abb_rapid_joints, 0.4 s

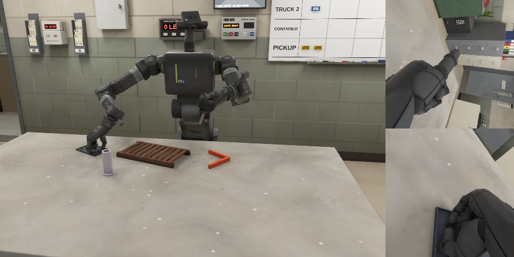R joints 53 49 -62 90 21 -79 86, 566 -378 -1, 7 -7 -99, 70 -70 10, 2, tips 18 35 106, 18 60 108, 7 43 74, -10 40 66, -21 39 60. L joints 72 14 -11 46 82 -58 73, 758 144 352, 22 -94 28, -80 -1 60, 0, tips 68 -94 80, 22 -43 74, 5 -37 69, -11 -36 67, -29 -45 74. Torso joints 248. Base. Camera 1980 340 618, -94 -16 -31, -16 99 -1
T_ROB_R: MoveAbsJ [53.0,49.2,-61.7,89.9,21.0,-79.5,86.5], vmax, fine, tool0;
T_ROB_R: g_MoveTo 2.0;
T_ROB_R: Set_thumb [17.5,34.7,106.2];
T_ROB_R: Set_index [18.1,60.1,107.9];
T_ROB_R: Set_middle [6.7,43.2,74.4];
T_ROB_R: Set_ring [-9.9,40.2,66.2];
T_ROB_R: Set_little [-21.2,38.9,60.1];
T_ROB_L: MoveAbsJ [71.7,14.5,-11.3,45.6,81.9,-58.2,72.5], vmax, fine, tool0;
T_ROB_L: g_MoveTo 0.0;
T_ROB_L: Set_thumb [68.3,-93.6,79.9];
T_ROB_L: Set_index [21.6,-43.1,74.2];
T_ROB_L: Set_middle [4.5,-37.4,68.7];
T_ROB_L: Set_ring [-11.2,-35.9,67.4];
T_ROB_L: Set_little [-28.9,-45.5,73.7];
Set_torso [247.6];
Set_base [0.0,0.0,0.0];

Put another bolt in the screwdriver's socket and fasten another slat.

T_ROB_R: MoveAbsJ [52.9,49.1,-61.7,89.7,20.9,-79.4,86.5], vmax, fine, tool0;
T_ROB_R: g_MoveTo 0.0;
T_ROB_R: Set_thumb [17.6,38.8,106.2];
T_ROB_R: Set_index [19.2,54.1,108.0];
T_ROB_R: Set_middle [6.6,43.2,74.5];
T_ROB_R: Set_ring [-9.9,40.2,66.6];
T_ROB_R: Set_little [-21.1,38.9,60.2];
T_ROB_L: MoveAbsJ [71.8,14.5,-11.4,45.6,81.7,-58.3,72.8], vmax, fine, tool0;
T_ROB_L: Set_thumb [64.8,-95.3,80.1];
T_ROB_L: Set_index [21.8,-43.8,69.9];
T_ROB_L: Set_middle [4.6,-39.3,64.2];
T_ROB_L: Set_ring [-11.2,-37.3,64.0];
T_ROB_L: Set_little [-29.0,-46.2,73.3];
Set_base [0.0,0.2,0.0];
